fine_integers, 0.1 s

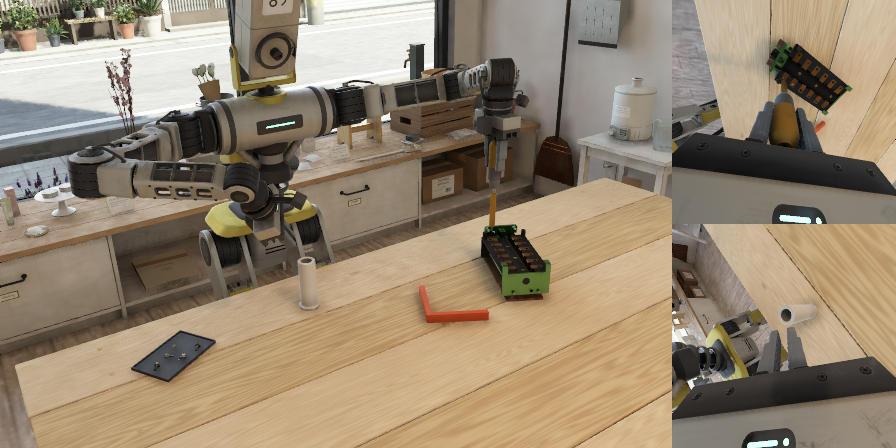R 352 -105 188, -28 53 -80, 78 -36 -52, 11. L 407 403 266, 0 0 -100, 99 -10 0, 30. Base. Camera 1512 -602 760, -81 43 -40, 48 87 -5
35209,-10529,18808,-21726,-12289,-212,1077,40695,40282,26629,23308,21050,-52,2977,0,0,0

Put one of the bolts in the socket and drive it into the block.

34666,-16182,18184,-23793,-10741,575,1077,40557,40257,25229,23315,21061,-55,1977,1,-6,0
